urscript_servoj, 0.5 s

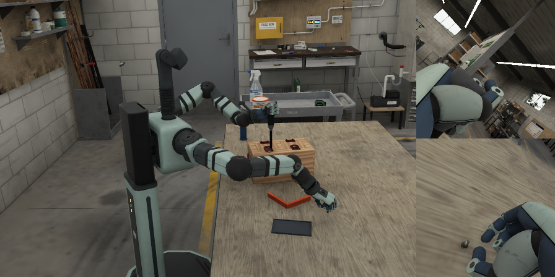R joints 109 85 64 89 48 19 -36, 496 -554 23, 22 19 -96, 64 -77 -1, 2, tips 15 29 90, 15 51 92, 5 36 62, -8 34 55. L joints 118 2 50 95 -51 39 13, 483 -211 367, -12 -95 30, -97 5 -23, 0, tips 33 -54 86, 16 -30 64, 5 -28 61, -8 -26 55. Torso joints 599. Base. Camera -539 -1699 892, 39 85 -34, 90 -43 -5
servoj([1.9002, 1.4863, 1.1200, 1.5604, 0.8412, 0.3362, -0.6206]) # right
rq_move(248) # right
set_thumb([0.015, 0.029, 0.090]) # right
set_index([0.015, 0.051, 0.092]) # right
set_middle([0.005, 0.036, 0.062]) # right
set_ring([-0.008, 0.034, 0.055]) # right
servoj([2.0556, 0.0287, 0.8711, 1.6648, -0.8886, 0.6821, 0.2354]) # left
rq_move(255) # left
set_thumb([0.033, -0.054, 0.086]) # left
set_index([0.016, -0.030, 0.064]) # left
set_middle([0.005, -0.028, 0.061]) # left
set_ring([-0.008, -0.026, 0.055]) # left
set_torso([0.599])
set_base([0.000, 0.000, 0.0000])

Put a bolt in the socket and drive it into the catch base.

servoj([1.8996, 1.4846, 1.1197, 1.5578, 0.8407, 0.3351, -0.6210]) # right
rq_move(249) # right
set_thumb([0.015, 0.028, 0.090]) # right
set_index([0.015, 0.050, 0.092]) # right
set_middle([0.006, 0.036, 0.062]) # right
servoj([2.0400, 0.0228, 0.8620, 1.6566, -0.9028, 0.6792, 0.2262]) # left
set_thumb([0.028, -0.063, 0.080]) # left
set_index([0.017, -0.037, 0.043]) # left
set_middle([0.005, -0.038, 0.045]) # left
set_ring([-0.007, -0.037, 0.041]) # left
set_base([0.000, 0.000, -0.0003])
